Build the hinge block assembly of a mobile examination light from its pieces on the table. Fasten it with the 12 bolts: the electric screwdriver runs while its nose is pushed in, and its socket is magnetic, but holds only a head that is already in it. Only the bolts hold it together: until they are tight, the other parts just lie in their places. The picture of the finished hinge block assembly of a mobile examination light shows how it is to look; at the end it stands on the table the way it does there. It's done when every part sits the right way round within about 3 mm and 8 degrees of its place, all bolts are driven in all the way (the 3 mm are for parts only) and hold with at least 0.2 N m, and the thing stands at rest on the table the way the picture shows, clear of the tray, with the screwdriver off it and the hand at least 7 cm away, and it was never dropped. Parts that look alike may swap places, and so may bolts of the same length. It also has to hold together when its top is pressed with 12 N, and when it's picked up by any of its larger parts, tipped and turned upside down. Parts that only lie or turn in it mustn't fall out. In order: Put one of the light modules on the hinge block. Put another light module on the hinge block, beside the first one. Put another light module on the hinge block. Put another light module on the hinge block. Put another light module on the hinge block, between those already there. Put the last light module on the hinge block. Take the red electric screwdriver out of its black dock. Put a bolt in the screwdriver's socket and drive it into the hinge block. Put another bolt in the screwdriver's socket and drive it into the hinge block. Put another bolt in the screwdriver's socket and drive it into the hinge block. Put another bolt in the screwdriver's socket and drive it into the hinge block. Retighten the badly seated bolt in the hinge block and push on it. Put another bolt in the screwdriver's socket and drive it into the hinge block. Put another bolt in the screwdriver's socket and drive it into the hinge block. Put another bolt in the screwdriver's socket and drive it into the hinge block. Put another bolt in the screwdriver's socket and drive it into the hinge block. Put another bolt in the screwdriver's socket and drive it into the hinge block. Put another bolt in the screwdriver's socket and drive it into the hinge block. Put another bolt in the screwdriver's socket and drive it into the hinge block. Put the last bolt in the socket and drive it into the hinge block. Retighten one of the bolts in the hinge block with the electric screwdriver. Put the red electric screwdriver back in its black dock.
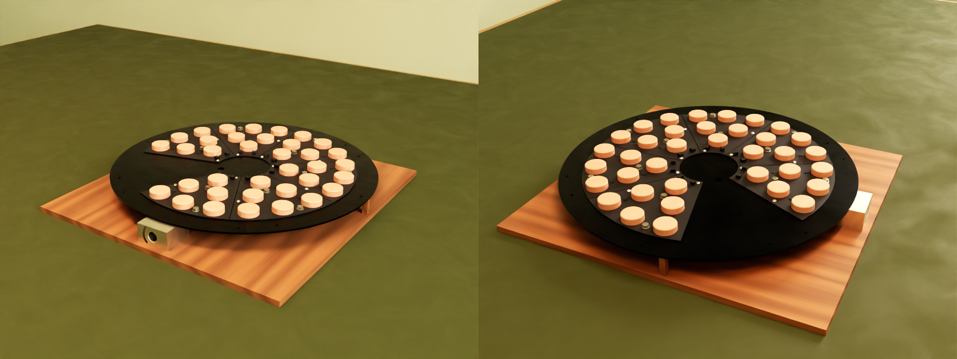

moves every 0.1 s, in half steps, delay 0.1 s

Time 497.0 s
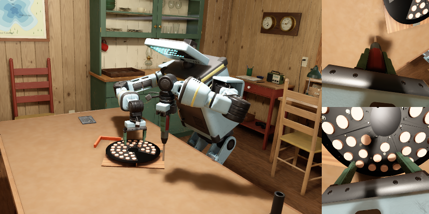C517 R470679635500600499410500457104e442619707 L508626557501600500546499589032e580591538

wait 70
R500502500
R500504500500502503500
R500506500
R500508500498502504500
R500510500
R500512500
hold
hold
hold
hold
hold
hold
hold
hold
hold
hold
hold
hold
hold
hold
hold
R500514500497500505500
hold
R499518498
R497520500495500507500
